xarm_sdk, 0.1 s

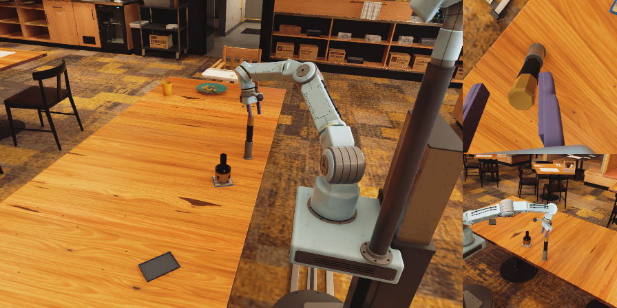R 434 -480 254, -24 16 -96, 54 84 0, 52. Base. Camera 219 992 881, 17 -85 -49, -97 -22 4
arm.set_servo_cartesian([433.8, -479.5, 253.7, 179.9, -16.6, 147.0])
arm.set_gripper_position(616)
base.move(0.0, 0.0, 0.0)

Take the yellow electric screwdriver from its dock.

arm.set_servo_cartesian([444.4, -488.9, 239.5, 180.0, -19.3, 139.0])
arm.set_gripper_position(497)
